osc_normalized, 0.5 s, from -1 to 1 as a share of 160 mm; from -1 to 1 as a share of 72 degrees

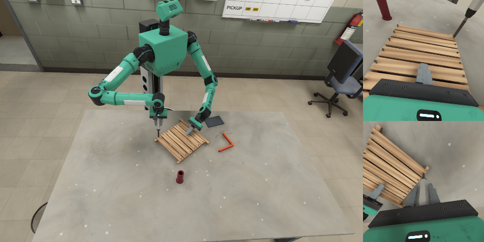R 462 -393 177, -1 -1 -100, -65 -76 1, 27. L 581 -217 42, 0 -83 -56, -100 0 0, 0. Base. Camera 1141 -926 1127, -46 51 -73, 69 72 8

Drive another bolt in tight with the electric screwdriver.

[0.000, -0.005, -0.008, 0.000, 0.000, 0.000, 0.75, 0.000, 0.000, 0.000, 0.000, 0.000, 0.000, 1.00, 0.000, 0.000, 0.000]
